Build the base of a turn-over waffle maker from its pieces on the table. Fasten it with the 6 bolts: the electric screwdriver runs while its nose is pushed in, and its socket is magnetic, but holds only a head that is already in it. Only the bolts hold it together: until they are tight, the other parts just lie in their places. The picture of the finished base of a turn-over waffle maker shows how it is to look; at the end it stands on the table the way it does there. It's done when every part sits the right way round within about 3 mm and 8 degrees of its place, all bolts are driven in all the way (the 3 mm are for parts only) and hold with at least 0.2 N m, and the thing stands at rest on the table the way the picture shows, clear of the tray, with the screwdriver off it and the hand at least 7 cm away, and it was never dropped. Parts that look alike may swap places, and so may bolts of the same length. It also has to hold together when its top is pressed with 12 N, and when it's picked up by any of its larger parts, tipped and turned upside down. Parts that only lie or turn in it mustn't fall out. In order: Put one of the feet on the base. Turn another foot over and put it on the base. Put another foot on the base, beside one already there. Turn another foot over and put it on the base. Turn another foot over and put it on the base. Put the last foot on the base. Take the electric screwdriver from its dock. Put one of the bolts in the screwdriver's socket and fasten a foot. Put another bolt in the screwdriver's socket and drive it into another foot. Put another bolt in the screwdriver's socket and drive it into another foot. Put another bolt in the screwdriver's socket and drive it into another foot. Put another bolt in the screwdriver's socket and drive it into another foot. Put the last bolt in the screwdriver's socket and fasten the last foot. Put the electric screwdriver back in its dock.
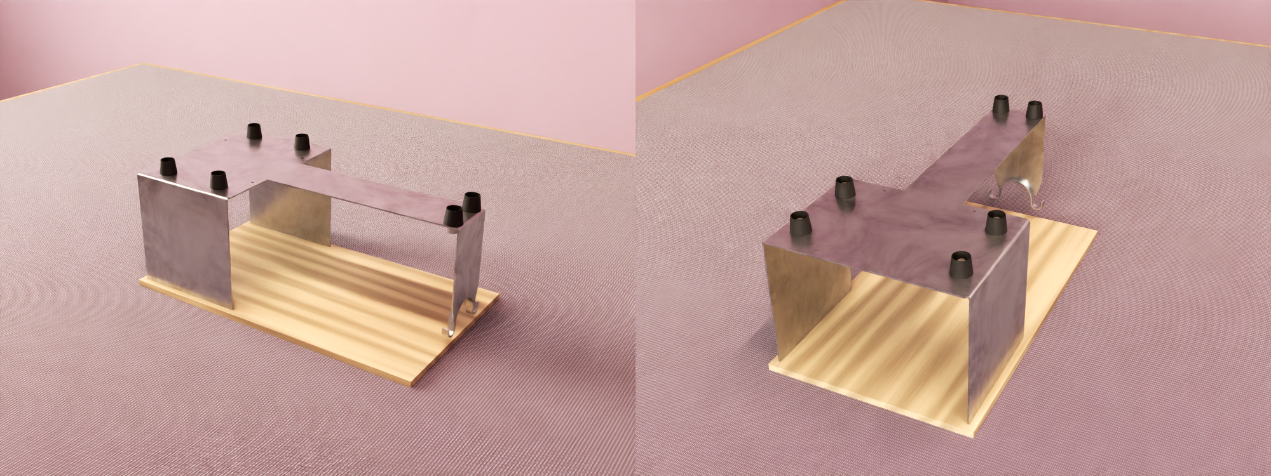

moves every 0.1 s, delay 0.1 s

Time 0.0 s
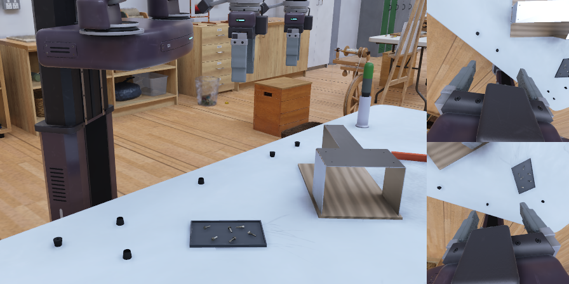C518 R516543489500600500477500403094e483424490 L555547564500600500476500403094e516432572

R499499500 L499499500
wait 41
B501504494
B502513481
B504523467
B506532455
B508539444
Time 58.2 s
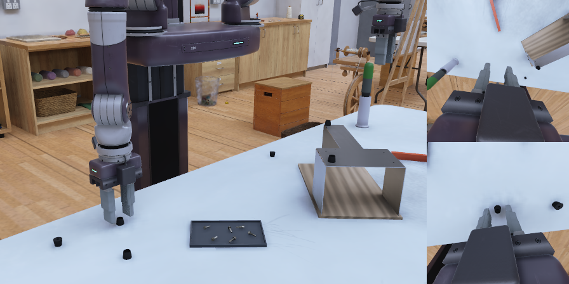C518 R451613464500600500430500429034e452487476 L620548573501600499429500429035e574442589

R499502501
hold
hold
R500499500500500500465
hold
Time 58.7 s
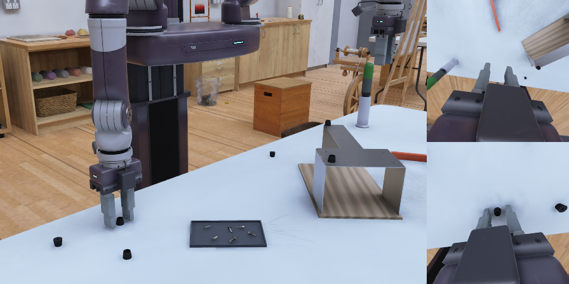C518 R451615464500600500430500429034e452489476 L620549573501600499429500429035e574442589

hold
hold
hold
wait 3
R500497501
R501488501
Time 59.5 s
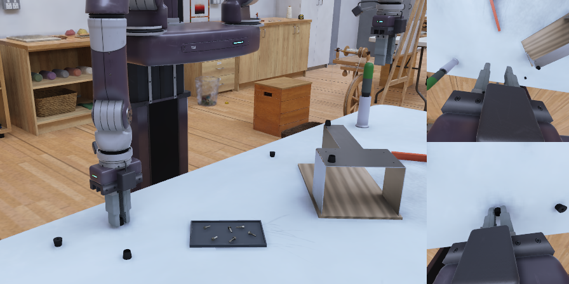C518 R451615464500600500430500429014e452489476 L620549573501600499429500429035e574442589

R505478502
R517472506e514474511
R530471510
R539474512
R544479513
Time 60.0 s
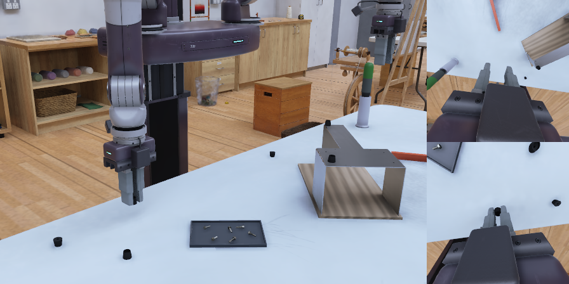C518 R460603466500600499429499429014e458478480 L620549573501600499429500429035e574442588

R545481513
R545481513
R545482513
R546482514
R546483514
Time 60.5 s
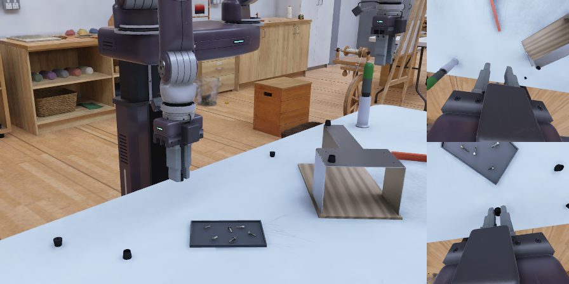C518 R485593473499600499430499429014e477468487 L620549573501600499429500429035e574442588

R546484514
R546485514
R546486513
R547487513
R547488514
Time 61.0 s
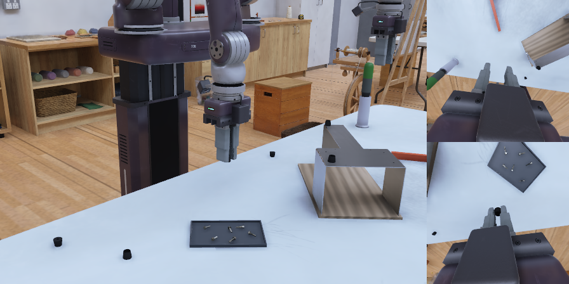C518 R510585479499600499430499429014e492463497 L620549573501600499429500429035e574442588

R547489514
R548490514
R547491514
R547492513
R548493514
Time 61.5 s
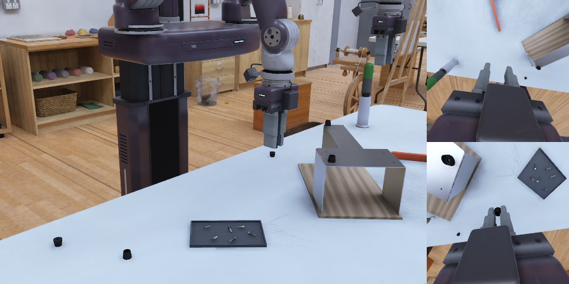C518 R536579486499600499430499429014e504463506 L621549573501600499429500429035e574442589

R548493515
R547492514
R544493512
R533500509
R520507506
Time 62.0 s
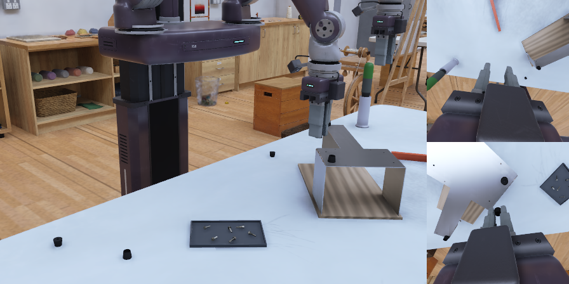C518 R561576493499600499429499429014e515468512 L621549573501600499429500429035e574442589

R509506503
hold
hold
hold
hold
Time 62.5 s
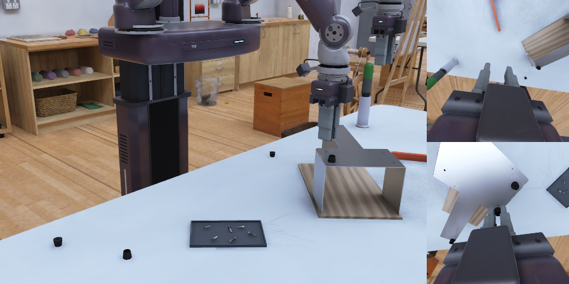C518 R564578494500600499429500429014e518472513 L620549573501600499429500429035e574442589

hold
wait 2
R498501501
R498506501
R497511501
R498512501
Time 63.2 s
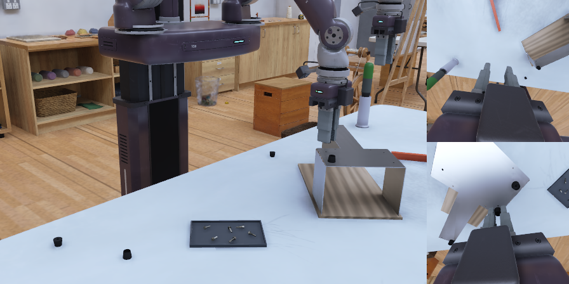C518 R564580494500600499429499429014e519473513 L621549573501600499429500429035e574442589

R498510501
R499506500
R498504500
R498503500
R499502500
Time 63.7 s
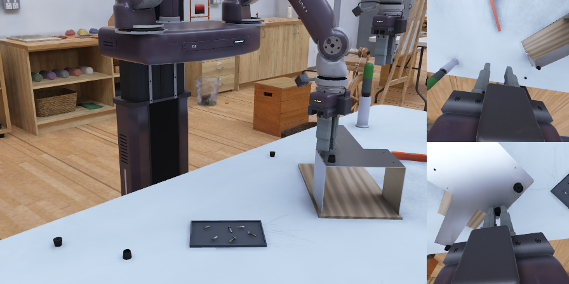C518 R564585494500600499430500429014e520477513 L621549573501600499429500429035e574442589

hold
hold
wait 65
R498500500500500500514
R498499500500500500508
hold
